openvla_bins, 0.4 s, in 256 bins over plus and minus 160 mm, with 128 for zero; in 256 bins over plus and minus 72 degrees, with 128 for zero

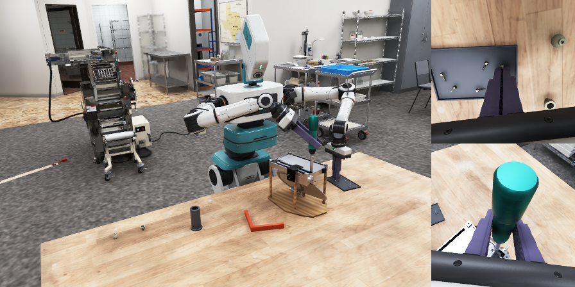R 392 0 1293, 76 64 -4, -32 32 -89, 30. L 599 165 1672, 5 94 35, -42 -29 86, 2. Base. Camera 768, -5 -94 -34

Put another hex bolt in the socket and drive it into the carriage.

128 130 128 128 128 128 0 128 128 128 128 128 128 1 128 128 128
